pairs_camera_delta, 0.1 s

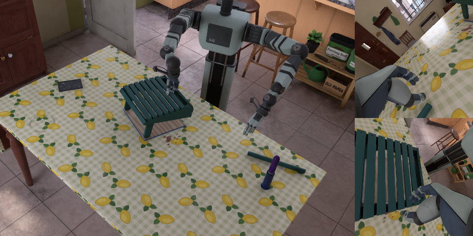R -42 -129 1841, -23 92 33, 31 -25 92, 29, tips 13 19 104, 20 60 105, 6 61 105, -8 34 55. L 371 72 1872, -25 74 62, 53 -42 73, 30, tips 12 -19 104, 20 -60 106, 5 -61 106, -8 -34 55. Base. Camera 1449, 7 -72 -69

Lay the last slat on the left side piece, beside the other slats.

R: position x=+0 y=+0 z=+0 rotation rx=+0.0 ry=+0.1 rz=-0.1 grip=-1 thumb thumb_x=+0 thumb_y=+0 thumb_z=+0 index index_x=+0 index_y=+1 index_z=+0 middle middle_x=+0 middle_y=+1 middle_z=+0 ring ring_x=+0 ring_y=+0 ring_z=+0 | L: position x=+42 y=+35 z=-7 rotation rx=+1.6 ry=-0.8 rz=-4.0 grip=-1 thumb thumb_x=+0 thumb_y=+0 thumb_z=+0 index index_x=+0 index_y=+1 index_z=+0 middle middle_x=+0 middle_y=+0 middle_z=+0 ring ring_x=+0 ring_y=+0 ring_z=+0 | base forward=+0 left=+0 turn_left=+0.0
